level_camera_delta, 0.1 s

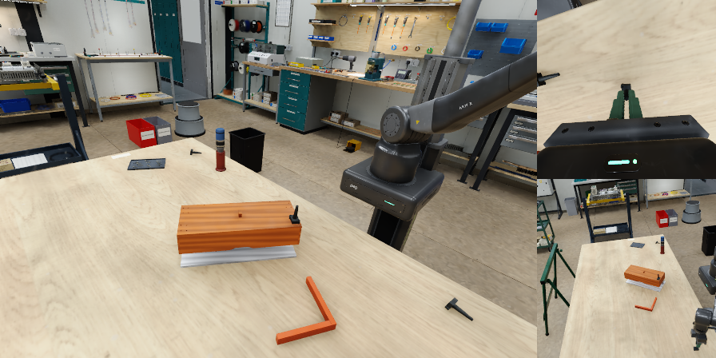R 566 475 247, 0 100 0, 57 -1 -82, 7. Base. Camera 552, 3 48 88, 100 -7 0

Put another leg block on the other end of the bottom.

R450491519500515500493 B500500500
